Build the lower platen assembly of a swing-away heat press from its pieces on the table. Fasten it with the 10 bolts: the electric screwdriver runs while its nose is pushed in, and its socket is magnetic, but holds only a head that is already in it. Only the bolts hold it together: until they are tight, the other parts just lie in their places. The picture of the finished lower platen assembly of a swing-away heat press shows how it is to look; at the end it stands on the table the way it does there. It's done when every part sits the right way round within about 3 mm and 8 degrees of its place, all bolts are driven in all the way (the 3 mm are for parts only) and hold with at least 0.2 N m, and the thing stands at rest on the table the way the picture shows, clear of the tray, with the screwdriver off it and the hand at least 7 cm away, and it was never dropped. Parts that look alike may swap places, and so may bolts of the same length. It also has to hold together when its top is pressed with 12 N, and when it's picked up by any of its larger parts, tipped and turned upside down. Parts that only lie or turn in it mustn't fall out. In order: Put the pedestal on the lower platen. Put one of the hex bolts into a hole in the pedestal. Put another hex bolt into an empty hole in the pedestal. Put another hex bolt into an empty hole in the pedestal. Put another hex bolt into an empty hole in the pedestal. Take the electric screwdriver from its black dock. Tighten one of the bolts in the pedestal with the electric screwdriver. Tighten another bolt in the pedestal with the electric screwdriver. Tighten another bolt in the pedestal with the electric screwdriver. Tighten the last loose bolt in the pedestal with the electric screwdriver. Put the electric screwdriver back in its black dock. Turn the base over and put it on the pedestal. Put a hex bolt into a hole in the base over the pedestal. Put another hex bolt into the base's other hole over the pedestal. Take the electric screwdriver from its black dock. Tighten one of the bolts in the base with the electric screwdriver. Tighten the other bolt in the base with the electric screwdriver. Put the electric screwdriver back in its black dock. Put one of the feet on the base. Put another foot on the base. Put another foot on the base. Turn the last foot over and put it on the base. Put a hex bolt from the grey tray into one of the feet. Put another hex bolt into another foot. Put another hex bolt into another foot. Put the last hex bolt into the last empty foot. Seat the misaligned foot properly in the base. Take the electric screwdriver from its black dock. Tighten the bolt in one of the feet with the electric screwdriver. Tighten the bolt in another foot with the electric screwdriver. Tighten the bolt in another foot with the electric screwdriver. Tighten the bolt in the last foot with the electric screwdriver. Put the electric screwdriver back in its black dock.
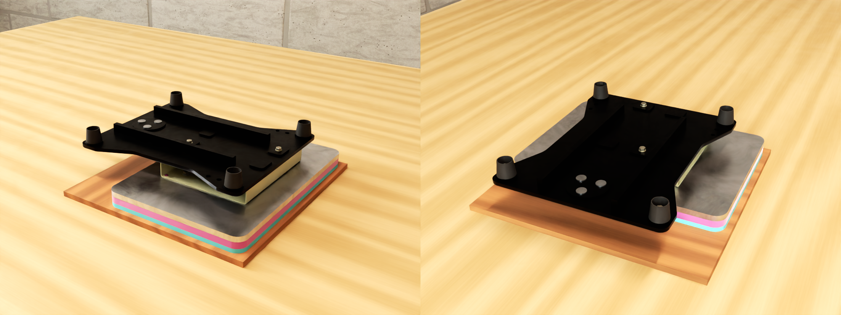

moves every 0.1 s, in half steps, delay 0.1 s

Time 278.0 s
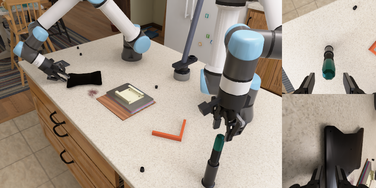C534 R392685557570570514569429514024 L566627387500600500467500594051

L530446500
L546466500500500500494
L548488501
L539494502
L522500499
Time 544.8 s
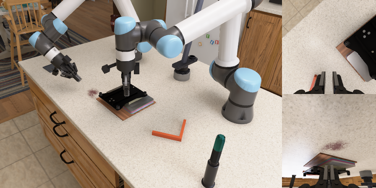C534 R420668526570569482526499597002 L487644464500600500500500600013

R569492417492504473500 L465496520500536500500
R568494416492504473500 L464504521500534500500
R563496416492504474500 L465514524500530500500
R561494415492504474500 L470530524500520500500
R560492417492504474500 L475542522
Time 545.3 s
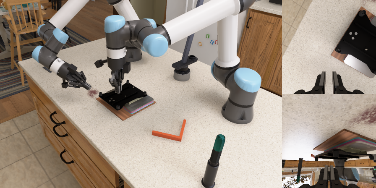C534 R438666503583550476528499596002 L478646470501600500531500595013

R563492416492504474500 L484542517501502503500
R569492419493504475500 L490532513501502503500
R571494428493504477500 L494516508
R570496439493506477500 L499506502500500500500
R566498455492504479500
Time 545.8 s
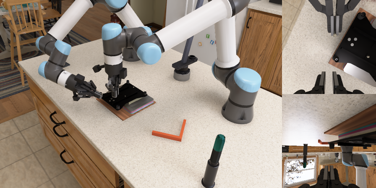C534 R456664482591529471530499595002 L474654474500600500533500594013

R559500469495504482500 L500500500
R547500482497502488500
R537500490497502492500
R520500494
R508500497499500497500
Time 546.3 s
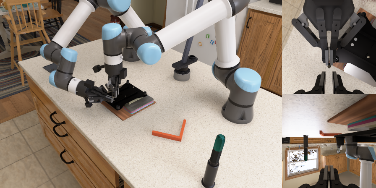C534 R469664476593517468532499595002 L474654474500600500533500594013

hold
hold
hold
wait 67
L498508499
L497516501
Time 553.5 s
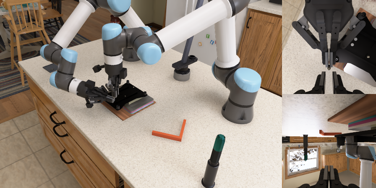C534 R469664476593516469532499595002 L474654474500600500533500594013

L497516501
L499508502
L500506500
L500504500
hold
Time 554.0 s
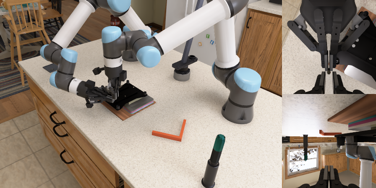C534 R469664476593516468532499595002 L474657474500600500533500594013

L500500500
hold
L500500500500500500487
hold
hold
hold
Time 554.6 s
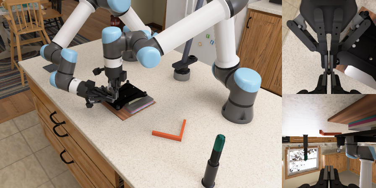C534 R469664476593516469532499595002 L474657474500600500533500594006

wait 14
R500500500500500500514
R500500500500500500504
hold
hold
hold
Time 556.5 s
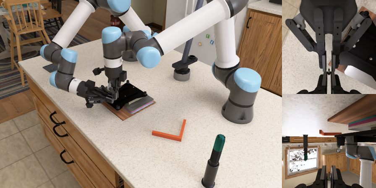C534 R469664476593516469532500595010 L474657474500600500533500594005

R487500505 L502488501
R467498511 L505470502
R446498524501496503500 L523472521
R434500541501488507500 L546492544
R438502551502478510500 L562508562
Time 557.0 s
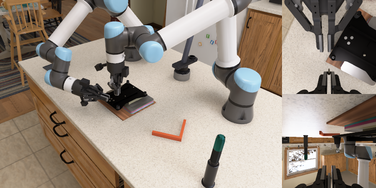C534 R461663480594518470530500595010 L478653477500600501533500594005

R448502558503470512500 L572512571
R458504560504464517500 L575512572
R460506561501464518500 L573514572
R462506562501464518500 L574516570
R462506562501464518500 L574516570
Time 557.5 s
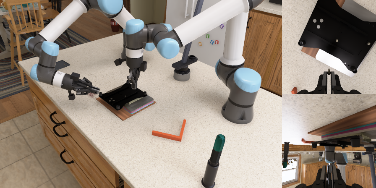C534 R448664496595531497503500600010 L497657496500600500533500594005

R463506560499464517500 L565518561
R460506561497462516500 L552522551
R461504559497462516500 L530532531
R461504559496464518500 L510540513
R460506561495464517500 L498538504
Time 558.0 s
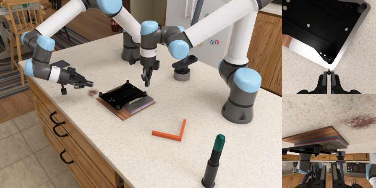C534 R437665512586545526471500596010 L511663508500600500533500594005

R459506563493464516500 L497530501
R460506561493464516500 L497518501
R460504561493464516500
R460504561491464516500
R460506561489464515504
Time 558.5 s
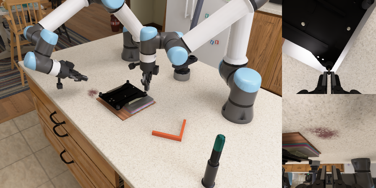C534 R427667530567559546443500582010 L510669509500600501533499594005

R458506560489464515500
R456504559489462515497
R457502558488464512500
R459502558486464511500
R458504560486464511500
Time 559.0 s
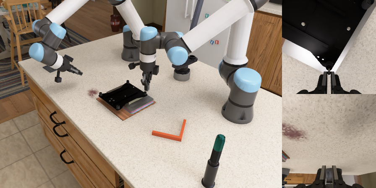C534 R415668546543570557420501560011 L510669509500600501533499594005

R461504559484464511500
R459504558484464511500
R459502558484464511500
R460504557483464508500
R458506556482464505500
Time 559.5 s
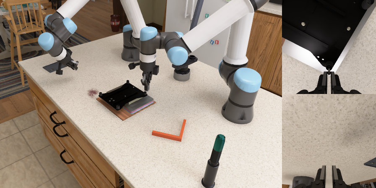C534 R405669562519581556405501532011 L511669509500600501533499594005

R458508556482464505500
R460506557483464504500
R460504557483466504500
R460504557483466504500
R462504557482464501500
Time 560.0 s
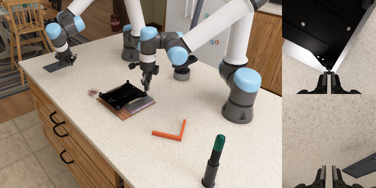C534 R394671578501589545400501500011 L511669509500600501533499594005

R462502557483464499500
R461502559483464499500
R461504559484466497500
R462504557484466497500
R462504557485466495500
